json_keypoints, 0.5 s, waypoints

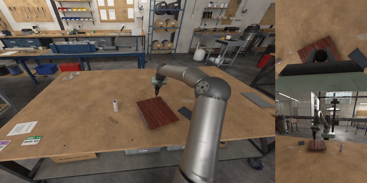R 718 -89 969, 42 -6 -91, -11 -99 1, 33. Base. Camera 20 142 1456, 80 -7 -60, -9 -100 0
{"arm": {"points": [667.8, -82.5, 1078.0, 721.1, -62.6, 969.0, 715.0, -115.7, 969.4]}, "base": [0.0, 0.0, 0.000]}

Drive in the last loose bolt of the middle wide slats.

{"arm": {"points": [668.4, -82.8, 1072.2, 719.8, -78.8, 963.4, 717.3, -99.9, 963.5]}, "base": [0.0, 0.8, 0.000]}
